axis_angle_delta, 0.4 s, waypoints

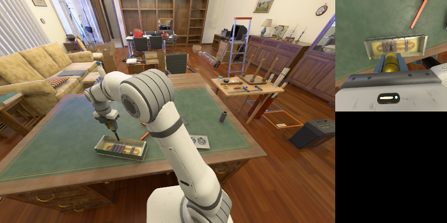R 466 405 213, 0 0 -100, -28 -96 0, 32. Base. Camera 7 140 709, 74 -9 -66, -12 -99 0

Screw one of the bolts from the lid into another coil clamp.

position: 0.1 0.0 -4.0; gripper: 0.0
base: 0.0 0.0 0.0
